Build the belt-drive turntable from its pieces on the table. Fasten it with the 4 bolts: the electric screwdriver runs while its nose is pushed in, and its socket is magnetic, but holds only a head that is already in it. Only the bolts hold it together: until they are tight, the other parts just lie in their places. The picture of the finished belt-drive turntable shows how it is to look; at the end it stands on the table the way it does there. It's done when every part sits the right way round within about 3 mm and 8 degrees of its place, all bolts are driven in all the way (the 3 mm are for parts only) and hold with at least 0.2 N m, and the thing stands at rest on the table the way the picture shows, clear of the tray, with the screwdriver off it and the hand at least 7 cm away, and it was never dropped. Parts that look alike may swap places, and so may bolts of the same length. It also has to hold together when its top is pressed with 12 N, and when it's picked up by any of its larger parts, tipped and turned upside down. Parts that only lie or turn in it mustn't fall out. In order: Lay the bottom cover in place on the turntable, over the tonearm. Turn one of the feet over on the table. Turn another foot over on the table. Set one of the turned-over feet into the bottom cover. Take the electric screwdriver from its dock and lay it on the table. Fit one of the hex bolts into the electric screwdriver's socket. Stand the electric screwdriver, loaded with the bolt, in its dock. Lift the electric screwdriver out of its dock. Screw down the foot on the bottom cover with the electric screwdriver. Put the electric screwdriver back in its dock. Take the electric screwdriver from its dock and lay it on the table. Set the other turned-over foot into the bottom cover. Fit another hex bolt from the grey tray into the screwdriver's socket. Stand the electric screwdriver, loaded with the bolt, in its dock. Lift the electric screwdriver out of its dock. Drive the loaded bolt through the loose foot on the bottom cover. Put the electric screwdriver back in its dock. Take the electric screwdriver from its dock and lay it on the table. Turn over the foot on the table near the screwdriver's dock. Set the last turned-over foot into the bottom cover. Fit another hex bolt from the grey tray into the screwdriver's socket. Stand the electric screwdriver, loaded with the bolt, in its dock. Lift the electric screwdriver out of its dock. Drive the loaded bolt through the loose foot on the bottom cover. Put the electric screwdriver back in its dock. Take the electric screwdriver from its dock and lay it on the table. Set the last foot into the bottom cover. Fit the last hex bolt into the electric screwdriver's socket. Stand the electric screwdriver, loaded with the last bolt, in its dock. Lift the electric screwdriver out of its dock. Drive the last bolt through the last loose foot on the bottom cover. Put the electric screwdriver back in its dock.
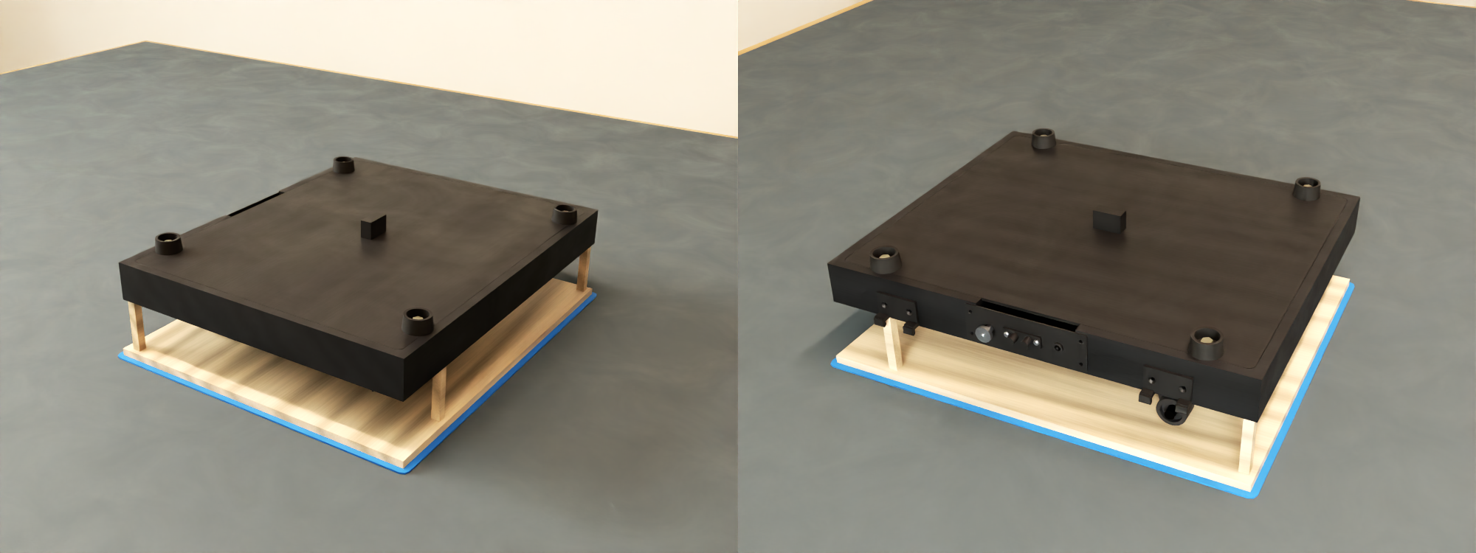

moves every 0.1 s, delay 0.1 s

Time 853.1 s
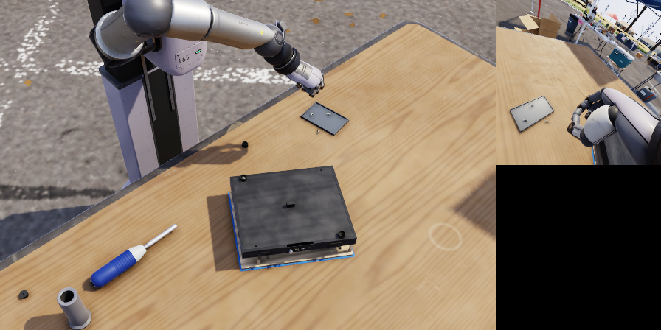C550 R542709489506595530594506466000t515534590i516542591m505537556r492535549e460631452

hold
hold
hold
hold
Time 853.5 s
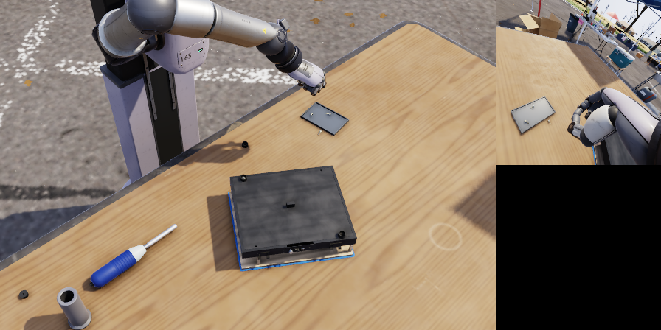C550 R542709489505595530594506466000t515534590i516542591m506537556r492535549e460630452

hold
hold
hold
hold
hold
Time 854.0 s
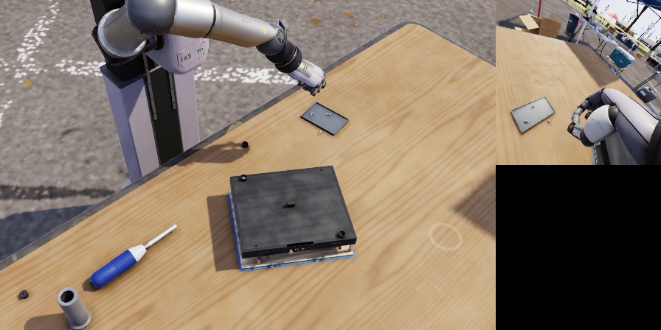C550 R542709489505595530594506466000t515534590i516542591m506537556r492535549e460630452

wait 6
R499500499499498500500
R496500497498494499500
R492499492497487498500
R486498488495479498500
R479500482493471497500
